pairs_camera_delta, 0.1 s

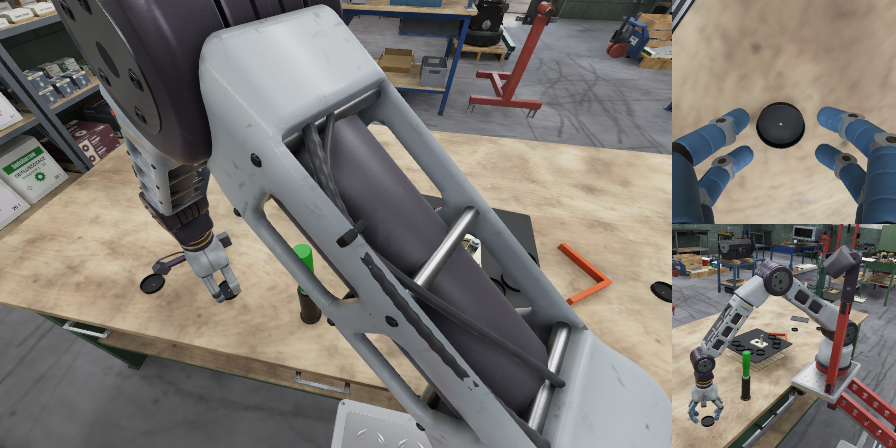R -261 131 653, 0 67 74, -59 -60 54, 56, tips 19 -36 146, 18 36 146, -18 36 146, -18 -37 146. Base. Head 12 48. Camera 614, 0 -67 -74

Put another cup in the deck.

position x=+0 y=+2 z=+2 rotation rx=+0.2 ry=-0.2 rz=+0.2 grip=+1 thumb thumb_x=+0 thumb_y=+0 thumb_z=+0 index index_x=+0 index_y=+0 index_z=+0 middle middle_x=+0 middle_y=+0 middle_z=+0 ring ring_x=+0 ring_y=+0 ring_z=+0 | base forward=+0 left=+0 turn_left=+0.0
